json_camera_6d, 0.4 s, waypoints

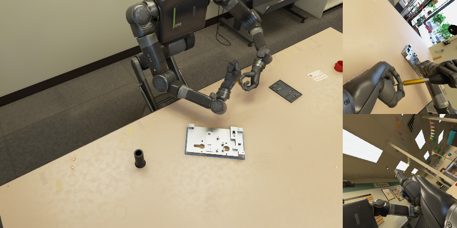R 260 -250 1262, -21 -94 28, 84 -32 -43, 0, tips 67 94 79, 21 47 84, 5 41 80, -12 37 76, -29 47 78. L 347 -146 1387, -93 35 -7, -36 -91 22, 0, tips 18 -38 106, 19 -52 108, 6 -44 69, -10 -41 62, -21 -40 56. Base. Camera 1057, 0 -64 -77
{"right": {"position": [0.260, -0.250, 1.262], "rotation": [-0.495, -0.149, -0.856, 0.843, -0.320, -0.432], "gripper": 0.000, "thumb": [0.067, 0.094, 0.079], "index": [0.021, 0.047, 0.084], "middle": [0.005, 0.041, 0.080], "ring": [-0.012, 0.037, 0.076], "little": [-0.029, 0.047, 0.078]}, "left": {"position": [0.347, -0.146, 1.387], "rotation": [-0.011, -0.228, -0.974, -0.356, -0.909, 0.217], "gripper": 0.000, "thumb": [0.018, -0.038, 0.106], "index": [0.019, -0.052, 0.108], "middle": [0.006, -0.044, 0.069], "ring": [-0.010, -0.041, 0.062], "little": [-0.021, -0.040, 0.056]}, "base": [0.000, 0.000, 0.000]}

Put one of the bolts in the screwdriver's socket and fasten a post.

{"right": {"position": [0.260, -0.251, 1.262], "rotation": [-0.499, -0.149, -0.854, 0.841, -0.323, -0.434], "gripper": 0.000, "thumb": [0.064, 0.096, 0.080], "index": [0.021, 0.046, 0.079], "middle": [0.006, 0.041, 0.075], "ring": [-0.012, 0.037, 0.071], "little": [-0.029, 0.047, 0.076]}, "left": {"position": [0.343, -0.145, 1.388], "rotation": [-0.036, -0.210, -0.977, -0.359, -0.910, 0.209], "gripper": 0.000, "thumb": [0.018, -0.041, 0.105], "index": [0.019, -0.049, 0.106], "middle": [0.006, -0.044, 0.069], "ring": [-0.010, -0.041, 0.062], "little": [-0.021, -0.040, 0.056]}, "base": [0.000, 0.000, 0.000]}
